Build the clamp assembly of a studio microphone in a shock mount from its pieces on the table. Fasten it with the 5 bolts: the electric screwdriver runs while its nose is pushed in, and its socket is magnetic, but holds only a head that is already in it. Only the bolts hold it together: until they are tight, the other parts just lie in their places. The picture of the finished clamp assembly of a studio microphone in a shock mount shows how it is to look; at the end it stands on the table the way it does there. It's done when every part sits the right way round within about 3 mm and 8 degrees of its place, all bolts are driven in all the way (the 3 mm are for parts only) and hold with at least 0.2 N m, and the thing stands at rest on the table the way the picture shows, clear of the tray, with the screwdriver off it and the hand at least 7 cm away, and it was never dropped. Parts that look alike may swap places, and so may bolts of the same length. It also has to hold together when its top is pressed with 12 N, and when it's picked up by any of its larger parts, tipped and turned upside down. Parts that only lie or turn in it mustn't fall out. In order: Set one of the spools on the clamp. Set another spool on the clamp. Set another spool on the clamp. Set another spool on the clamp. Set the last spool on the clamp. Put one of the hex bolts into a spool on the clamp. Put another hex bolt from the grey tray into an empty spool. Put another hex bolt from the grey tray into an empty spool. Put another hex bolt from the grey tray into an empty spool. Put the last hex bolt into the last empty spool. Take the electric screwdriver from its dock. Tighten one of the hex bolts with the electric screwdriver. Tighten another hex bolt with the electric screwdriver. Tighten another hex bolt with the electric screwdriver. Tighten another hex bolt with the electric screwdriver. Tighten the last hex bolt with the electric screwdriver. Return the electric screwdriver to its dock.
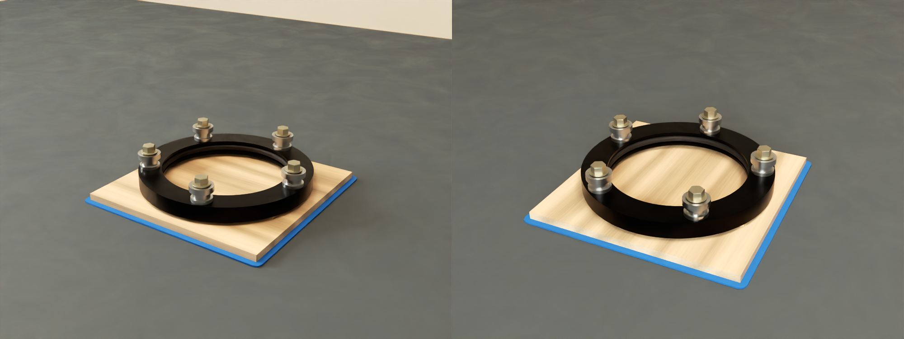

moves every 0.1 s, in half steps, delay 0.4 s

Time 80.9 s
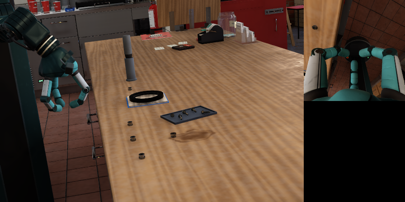C515 R433576543501600500400501500028t500478636i519511637m481511637e383518601

R530500523500490500500 B503500542
R529500528500490500500 B505500552
R525500527500492500500 B506500560
R522500523500492500500 B506500567
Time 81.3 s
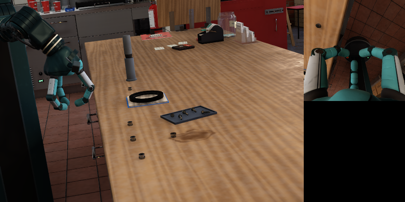C515 R436575545501600500400501497028t500478636i519511637m481511637e384518601

R517500520500492500500 B506500572
R511500518500494500500 B506501575
R508500515 B507501576
R504500509 B507501574
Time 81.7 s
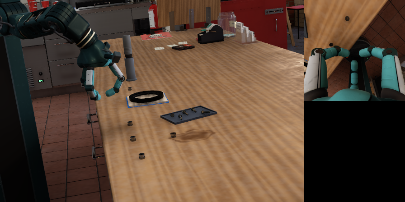C515 R457575564500600500404500472028t500478636i519511637m481511637e391518604

R500500500 B506500570
R496500493 B505500564
R494500485502502500500 B505500557
R493500479500506500500 B505500548
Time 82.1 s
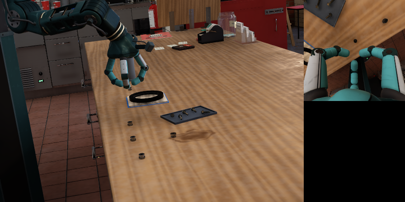C515 R474575589500600500415500448028t500478636i519511637m481511637e399518609

R494500475500508500500 B504500538
R494500468500508500500 B502500526
R493500463500510500500 B501500514
R490498461500510500500
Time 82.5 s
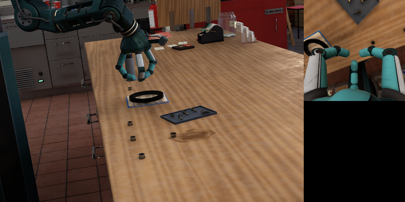C515 R481576606500600501425501433028t500478636i519511637m481511637e405518614

R491498465500508500500
R494500475500506500500
R497500486500504500500
hold
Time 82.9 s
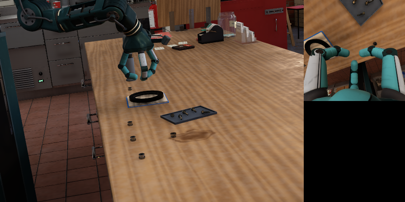C515 R482576606500600501425501433028t500478636i519511637m481511637e406518615

hold
R500500500
hold
hold
